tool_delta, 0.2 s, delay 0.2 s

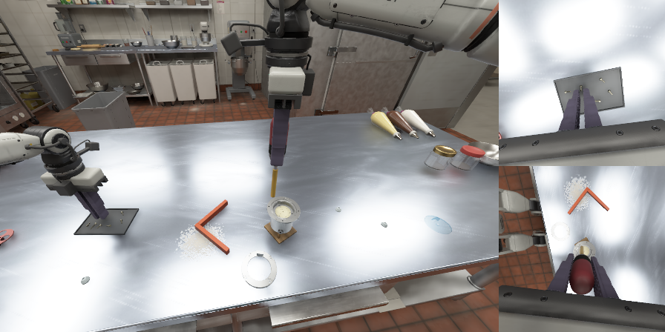R 57 219 331, 1 100 -1, 11 1 99, 36. L -461 475 378, 0 100 -1, 100 0 -5, 9. Base. Head 0 37. Camera 503, 0 61 79, 100 0 0

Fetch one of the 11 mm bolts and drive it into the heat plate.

R551505521499501507490 L500500500500500500501
